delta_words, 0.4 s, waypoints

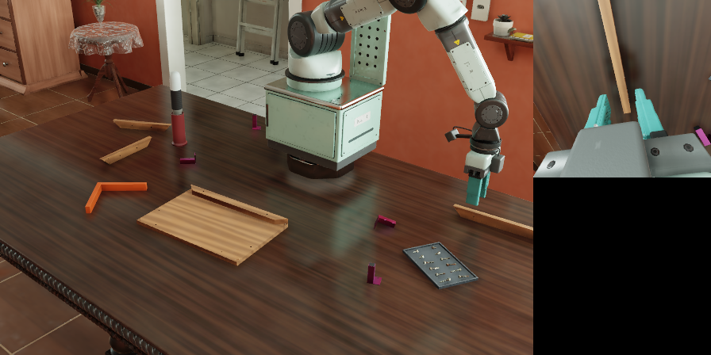R 503 749 1364, 0 100 0, -60 0 -80, 38. Camera 815, 0 46 89, 100 0 0

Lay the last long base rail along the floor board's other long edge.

R right 28 away 25 tipaway 0
